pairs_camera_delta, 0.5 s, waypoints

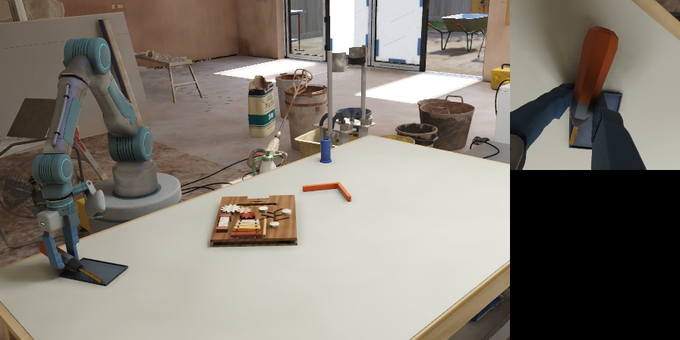R -483 232 1448, 8 95 32, 55 -31 78, 33. Base. Camera 713, -5 -94 -34

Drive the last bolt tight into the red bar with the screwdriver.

position x=-2 y=-1 z=-1 rotation rx=+0.2 ry=+0.1 rz=+0.5 grip=-14
